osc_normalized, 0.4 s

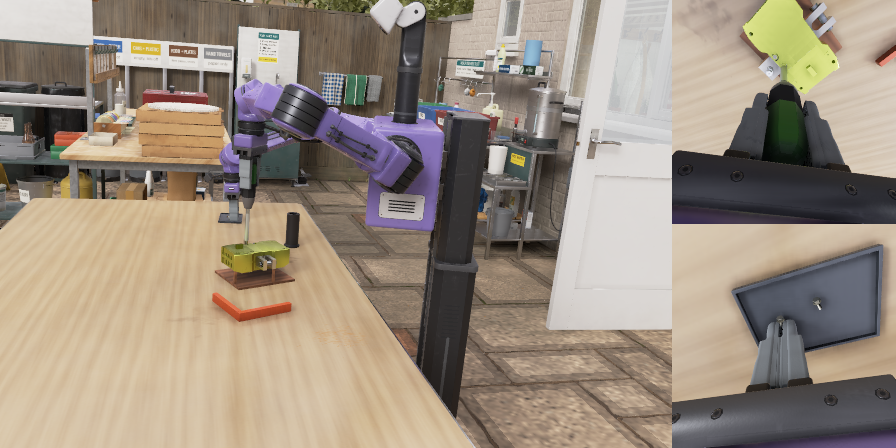R 572 -393 776, -5 0 -100, 7 -100 0, 2. L 428 112 1003, 0 0 -100, 26 97 0, 32. Base. Camera 132 1656 1320, 4 -97 -25, -100 -6 7

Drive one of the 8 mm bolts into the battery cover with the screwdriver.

[0.000, 0.000, 0.000, 0.000, 0.000, 0.000, 0.92, -0.005, -0.001, -0.028, 0.000, 0.000, 0.000, 0.44, 0.000, 0.000, 0.000]
